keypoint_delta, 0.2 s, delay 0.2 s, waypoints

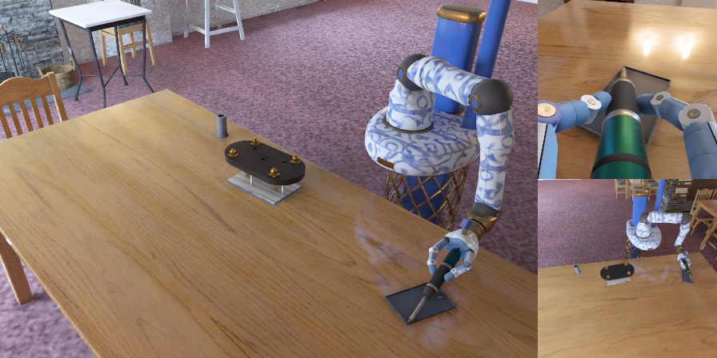R 432 879 918, -66 30 -69, -55 44 72, 21, tips 0 -25 145, 15 8 145, -12 7 145. Base. Camera 933, 0 54 84, 100 0 0

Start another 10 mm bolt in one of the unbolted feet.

R496499501498511506507485485t498532481i474477476m528476474 B500500500
